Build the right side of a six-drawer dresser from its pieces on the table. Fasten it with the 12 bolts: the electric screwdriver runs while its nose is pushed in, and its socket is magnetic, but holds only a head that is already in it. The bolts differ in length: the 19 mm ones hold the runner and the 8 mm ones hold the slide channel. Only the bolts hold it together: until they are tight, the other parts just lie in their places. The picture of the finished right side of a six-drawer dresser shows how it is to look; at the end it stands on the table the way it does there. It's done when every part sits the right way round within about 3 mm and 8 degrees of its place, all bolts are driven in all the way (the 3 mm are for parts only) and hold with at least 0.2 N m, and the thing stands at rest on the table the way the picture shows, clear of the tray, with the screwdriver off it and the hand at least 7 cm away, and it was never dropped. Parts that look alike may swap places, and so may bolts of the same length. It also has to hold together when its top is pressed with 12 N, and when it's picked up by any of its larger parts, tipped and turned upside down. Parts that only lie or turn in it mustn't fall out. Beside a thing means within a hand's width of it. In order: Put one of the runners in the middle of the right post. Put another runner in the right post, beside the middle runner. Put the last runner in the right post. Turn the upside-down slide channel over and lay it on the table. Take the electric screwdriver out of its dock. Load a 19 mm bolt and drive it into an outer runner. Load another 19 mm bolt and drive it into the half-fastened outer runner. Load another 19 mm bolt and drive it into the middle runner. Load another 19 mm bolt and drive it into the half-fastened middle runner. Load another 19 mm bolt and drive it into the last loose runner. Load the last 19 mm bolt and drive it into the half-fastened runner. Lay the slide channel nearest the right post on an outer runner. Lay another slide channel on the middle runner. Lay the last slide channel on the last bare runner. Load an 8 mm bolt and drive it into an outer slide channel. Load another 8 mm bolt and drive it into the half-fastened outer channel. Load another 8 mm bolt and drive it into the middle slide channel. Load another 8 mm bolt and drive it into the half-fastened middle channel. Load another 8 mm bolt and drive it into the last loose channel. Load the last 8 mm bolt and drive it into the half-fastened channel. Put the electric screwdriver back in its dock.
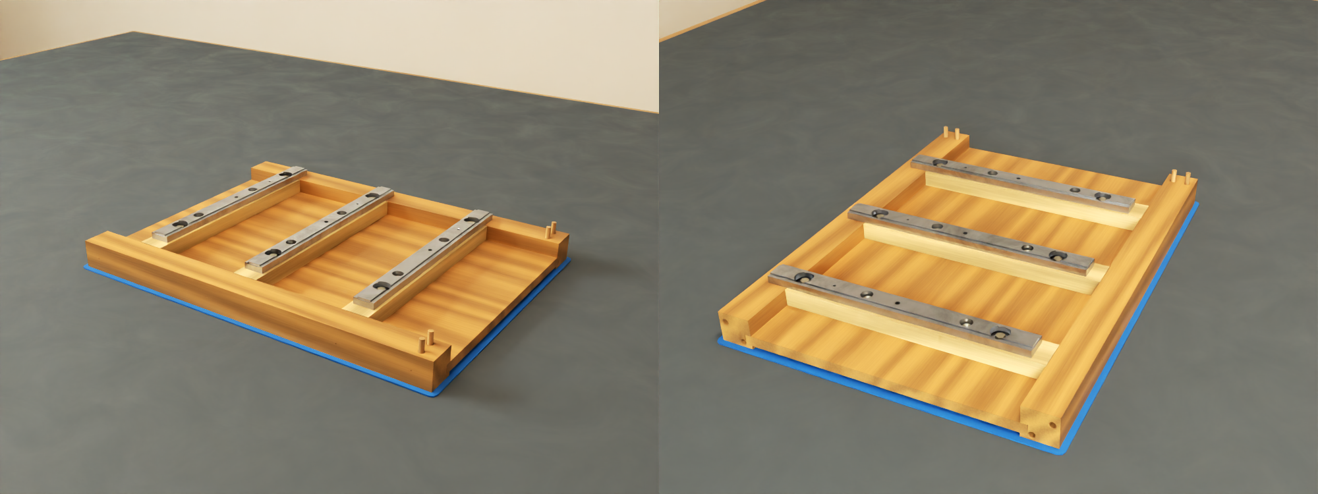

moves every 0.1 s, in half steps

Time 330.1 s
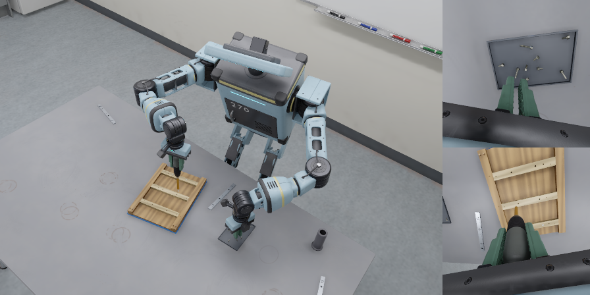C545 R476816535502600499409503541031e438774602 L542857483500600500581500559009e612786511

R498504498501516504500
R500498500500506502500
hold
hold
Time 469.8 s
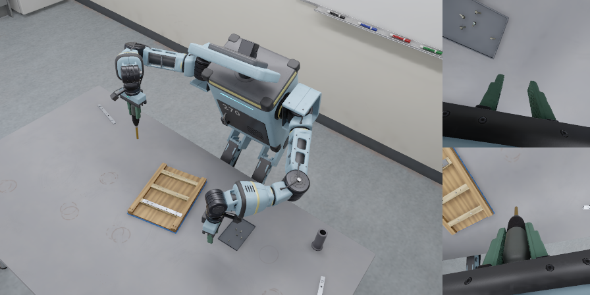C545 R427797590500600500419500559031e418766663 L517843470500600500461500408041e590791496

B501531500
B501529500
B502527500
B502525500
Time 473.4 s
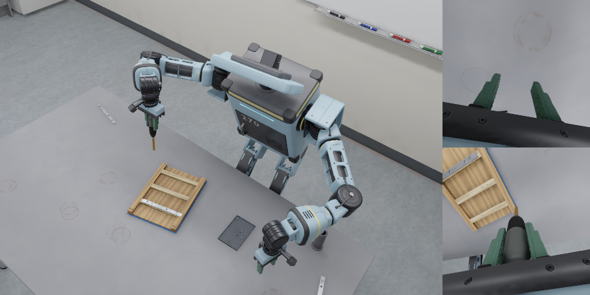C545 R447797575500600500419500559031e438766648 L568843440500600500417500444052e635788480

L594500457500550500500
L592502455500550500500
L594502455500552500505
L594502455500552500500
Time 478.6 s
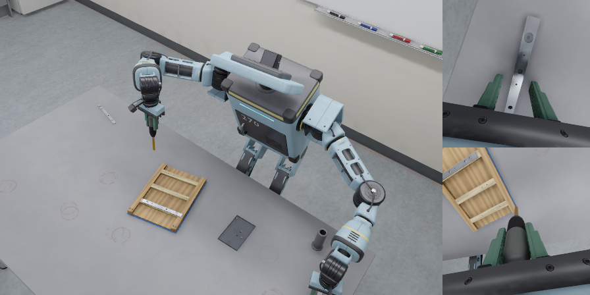C545 R447797575500600500419500559031e438766648 L618866424500600500406500534045e657790487

L500500500500500500460
L500500500500500500460
hold
hold
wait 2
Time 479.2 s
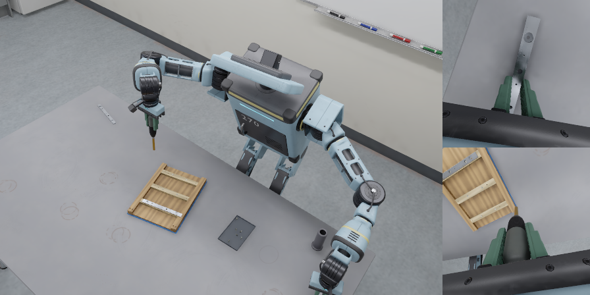C545 R447797575500600500419500559031e438766648 L618866424500600500406500534016e657790487

L500494500
L500484500
L500464500
L500448502
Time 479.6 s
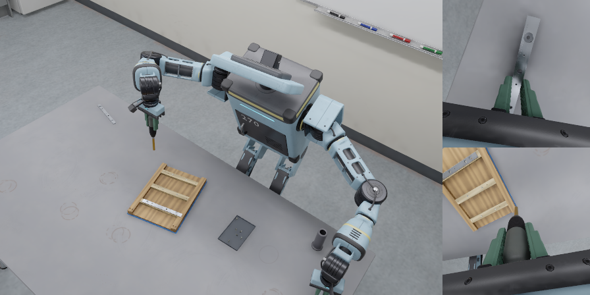C545 R447797575500600500419500559031e437766648 L618860424500600500406500534016e658788488

L500432500
L500420498
L500414498
L502414500
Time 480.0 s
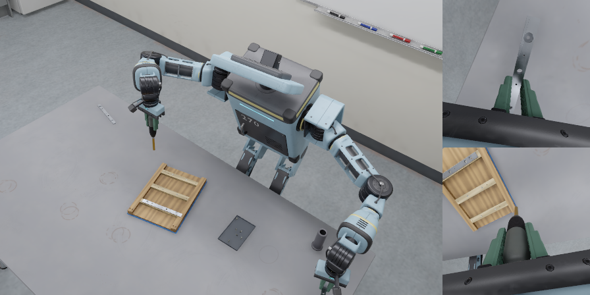C545 R447797575500600500419500559031e438766648 L618845424500600500406500534016e661783488

L500428502
L500452502
L500476500
L500492500
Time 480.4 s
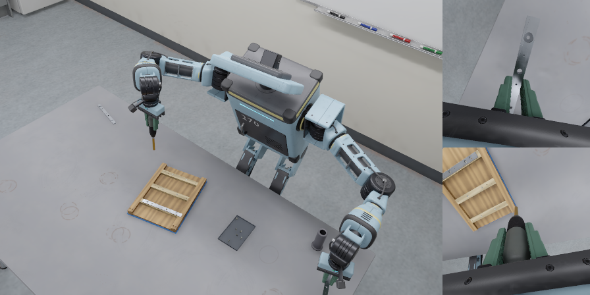C545 R447797575500600500419500559031e438766648 L618834424500600500406500534016e662779488

hold
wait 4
B500499500
B499497500
B498493500
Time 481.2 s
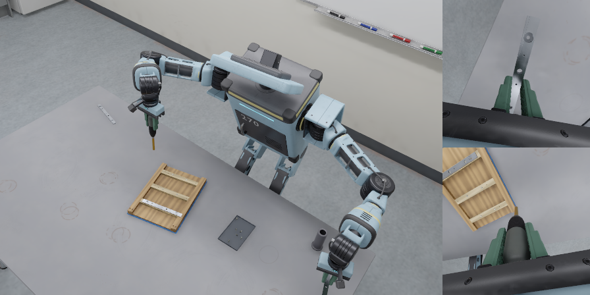C545 R446797575500600500419500559031e437766648 L617834425500600501406500534016e661779488

B497490500
B496486500
B494483500
B493480500
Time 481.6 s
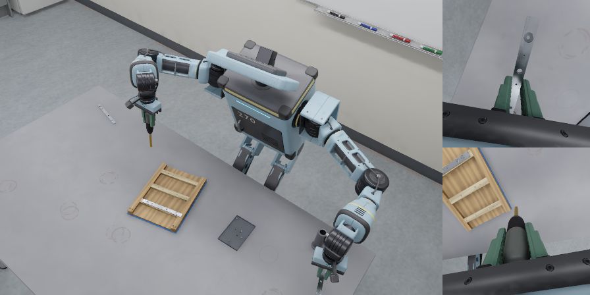C545 R442797581500600500419500559031e434766653 L613834430500600501406500534016e658779493

B493478500
B493475500
B492473500
B491470500
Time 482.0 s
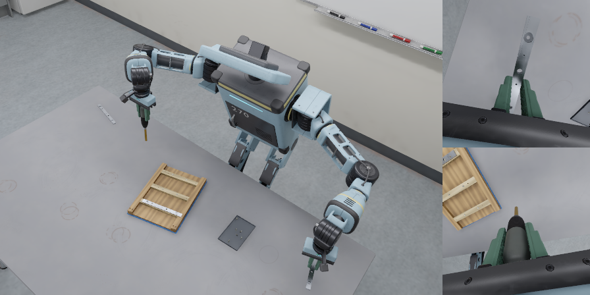C545 R435797590500600500419500559031e427766662 L606834440500600501406500534016e651779502

B490468500
B489467500
B489465499
B489464499
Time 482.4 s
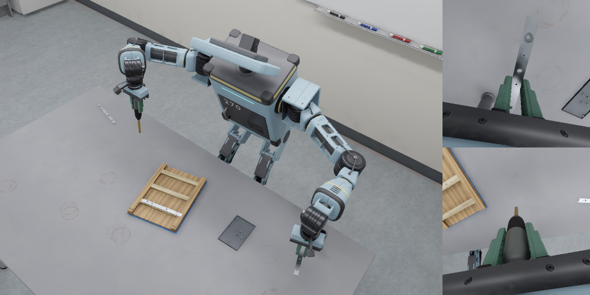C545 R426797604500600500419500559031e418766675 L596834453500600500406500534016e642779515

B488463500
B488462500
B488462500
B488462500
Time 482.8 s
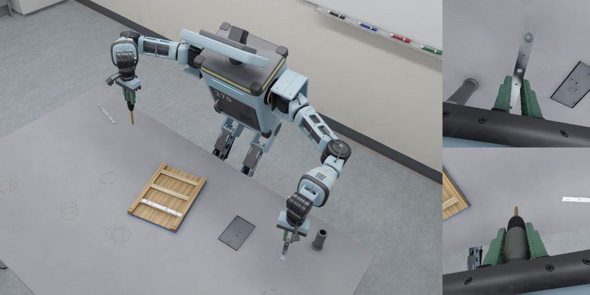C545 R415797618500600500419500559031e407766689 L586834467500600500406500534016e631779529

B488462500
B488462500
B488463500
B489464500
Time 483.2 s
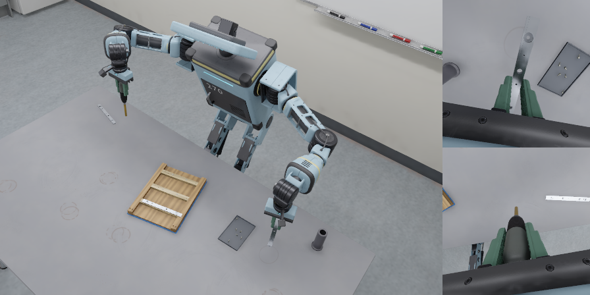C545 R405797632500600500419500559031e397766704 L576833482500600500406500534016e621779543

B490466500
B490468500
B490470500
B491471500
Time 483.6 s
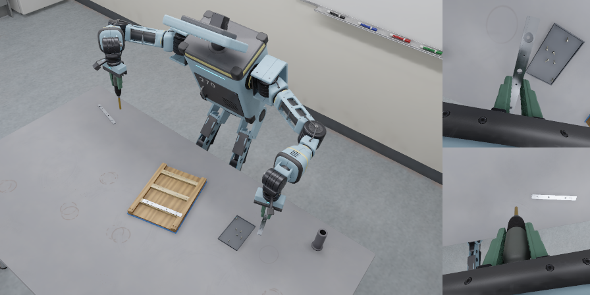C545 R396797644500600500419500559031e388766716 L567834493500600500406500534016e612779556

B492474500
B493477500
B493479499
B494482499
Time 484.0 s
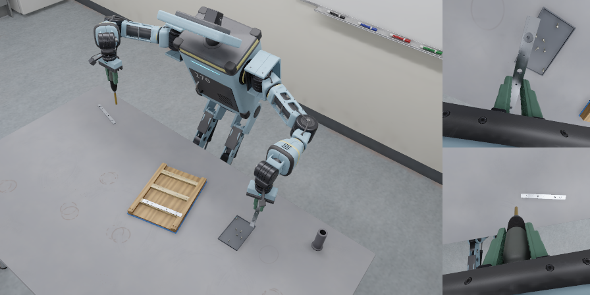C545 R390797653500600500419500559031e381766725 L560834502500600500406500534016e605779565

B495485500
B497488501
B498492500
B499495500
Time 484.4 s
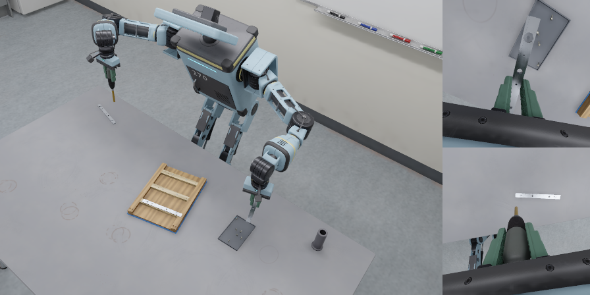C545 R387797657500600500419500559031e378766729 L557833506500600500406500534016e602779569

hold
hold
hold
hold
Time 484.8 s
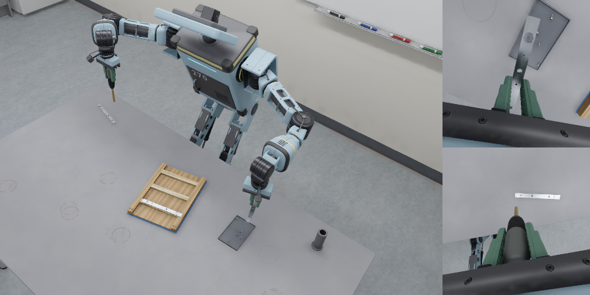C545 R387797657500600500419500559031e378766730 L557834506500600500406500534016e602779569

hold
hold
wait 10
L494500503500496500500
L481504508500490500500
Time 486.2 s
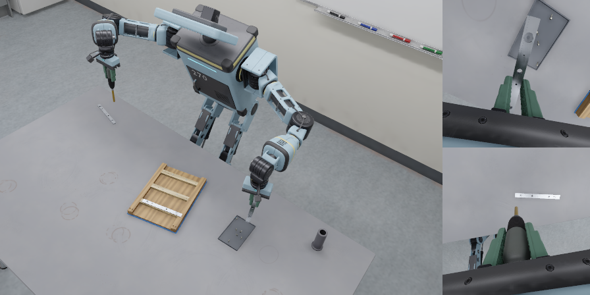C545 R387797657500600500419500559031e378766730 L556834506500600500405500532016e601779569

L460510515500480500500
L437514522500468500500
L420518528500460500500
L413520534500456500500
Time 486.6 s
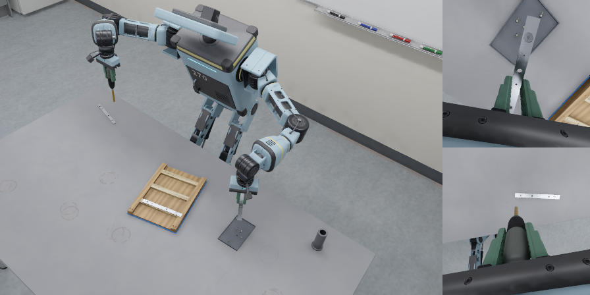C545 R387797657500600500419500559031e378766730 L542837512500600500400500507016e597782567

L409520535500454500500
L409518533500452500500
L408518531500452500500
L407518533500454500500
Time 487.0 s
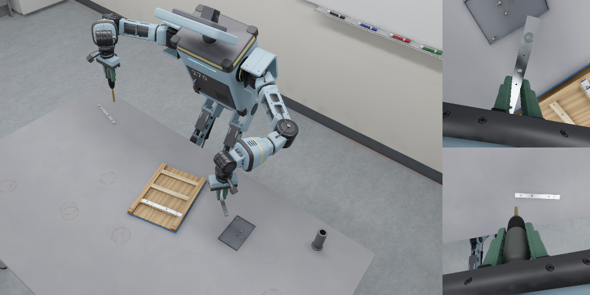C545 R387797657500600500419500559031e378766730 L521842519500600500404500471016e586786564

L409518533500454500500
L409518533500454502500e437514490
L409520533500452502500
L407518535500452500500
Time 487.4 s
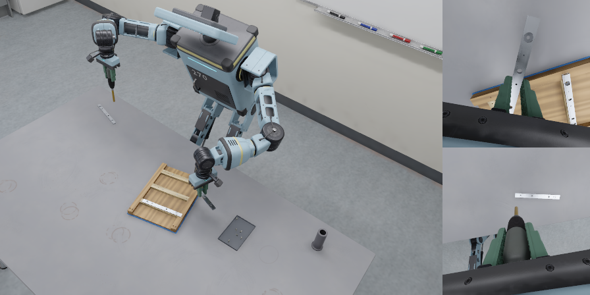C545 R387797657500600500419500559031e378765730 L501846527500600500421500439016e572790562

L407520535500454500500
L407518533500454500500
L411520531500454500500
L416518530500456500500
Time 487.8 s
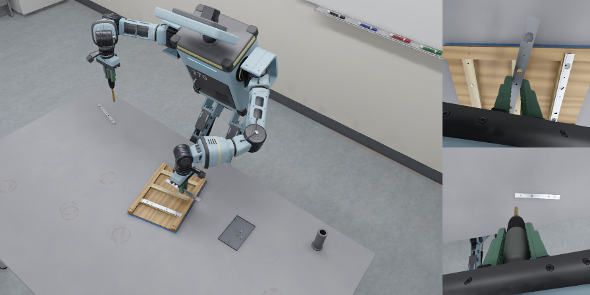C545 R387797657500600500419500559031e378765730 L480850534500600501447501415016e554794563

L431514524500464502500
L451508518500476502500
L474504511500486500500
L489502505
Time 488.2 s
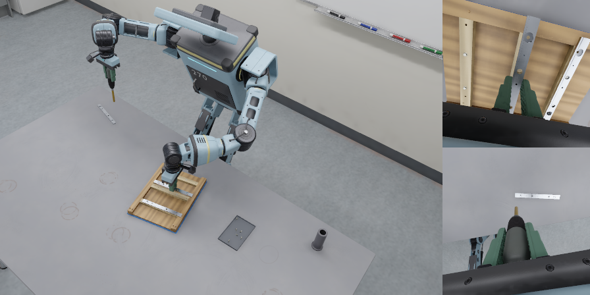C545 R387797657500600500419500559031e378765730 L471852537500600501462500408016e544796565

hold
hold
hold
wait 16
L498514502
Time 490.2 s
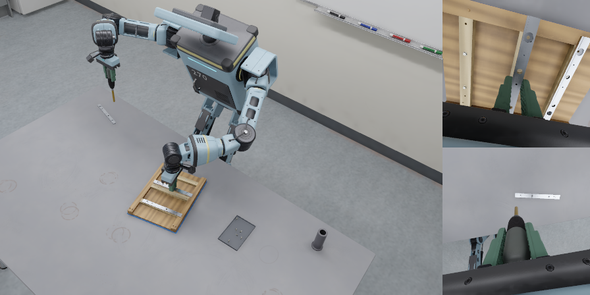C545 R387797657500600500419500559031e378765730 L471852537500600501461500408016e543796565

L496534503
L496536503498500500500
L498520502
L500508500
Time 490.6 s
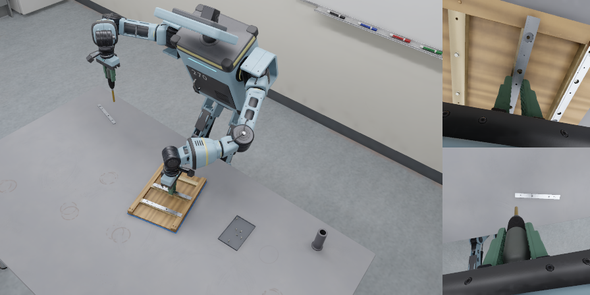C545 R387797657500600500419500559031e378765730 L470859538500600500461500408016e542799566

L502504500
L502504500
hold
L500502500
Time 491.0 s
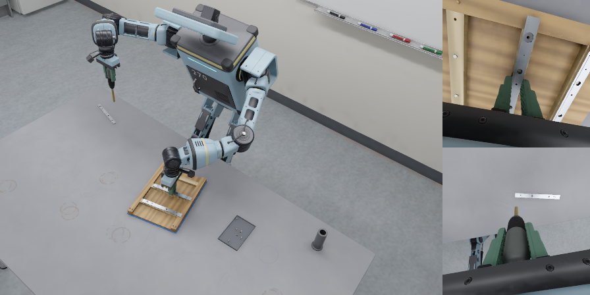C545 R387797657500600500419500559031e378765730 L470860538500600500461500408016e542799566

L500504500
L500506500
L498504498500498500500
L500504496
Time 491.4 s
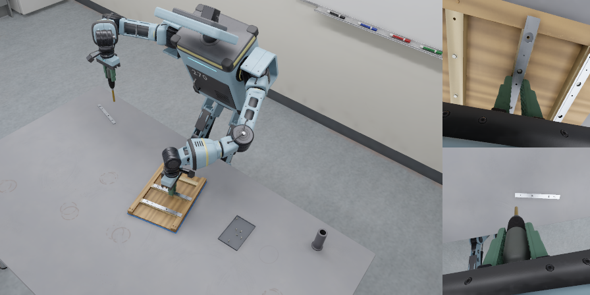C545 R387797657500600500419500559031e378765730 L470860538500600500462500408016e542799567

L502504496500498500500
L504504499500500500500
L504504500500502500500
L504504502500504500500
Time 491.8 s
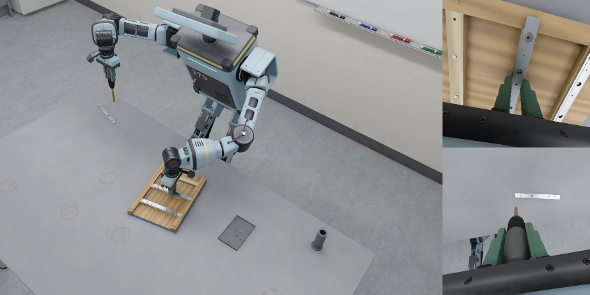C545 R387797657500600500419500559031e378765730 L470860538500600500461500408016e542799566

L501504504
L500504504500500500500
L498504504502498498500
L496504501502496498500
